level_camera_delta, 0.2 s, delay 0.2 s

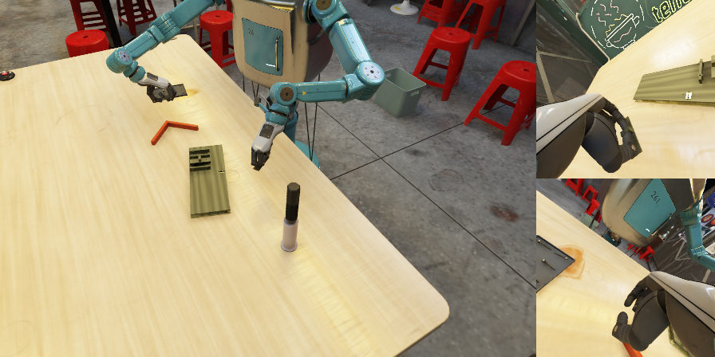R -398 766 1183, 7 100 0, 99 -7 14, 5, tips 18 32 106, 18 62 108, 6 43 74. L -15 740 803, -1 100 -1, 44 1 90, 0, tips 18 -36 106, 19 -54 108, 7 -45 63. Base. Camera 833, 0 71 71, 100 -1 0

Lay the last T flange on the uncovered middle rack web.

R500500500500500500501t500500500i500500500m500500500 L410498543499534502501t501497498i500504498m500500500
